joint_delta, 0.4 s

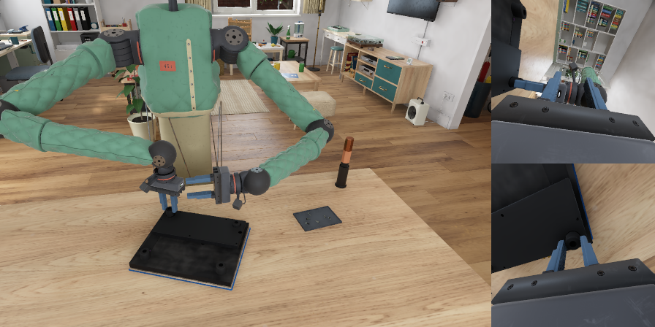R joints 76 38 -98 114 -107 80 -71, 644 -68 72, 0 0 -100, -50 -87 0, 28. L joints 41 41 -57 103 140 -40 6, 726 9 199, 1 -100 0, 0 0 100, 44. Torso joints 706. Base. Camera 1531 21 758, -84 17 -51, 19 98 1

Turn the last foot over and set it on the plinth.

R496499498497496497500472 B500500500
